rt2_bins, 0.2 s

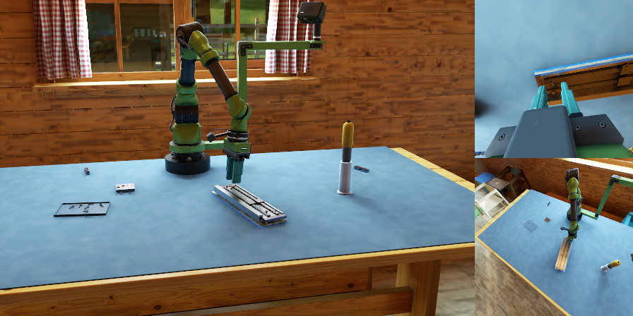R 312 114 55, 3 -10 -99, 96 29 0, 30. Camera 1844 -194 570, -94 20 -28, 20 98 0

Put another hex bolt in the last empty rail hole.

0 128 128 129 157 135 127 174
